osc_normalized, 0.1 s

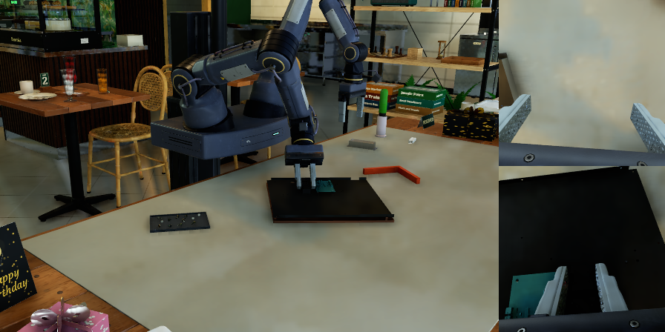R 427 -106 38, 49 -52 -70, -73 -68 -1, 30. L 301 332 152, 0 -1 -100, 1 -100 1, 110. Base. Camera 1260 -1289 546, -63 71 -30, 75 67 1

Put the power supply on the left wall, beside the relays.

[0.000, 0.000, 0.038, 0.000, 0.000, 0.000, 0.46, 0.000, 0.000, 0.000, 0.000, 0.000, 0.000, -1.00, 0.000, 0.000, 0.000]
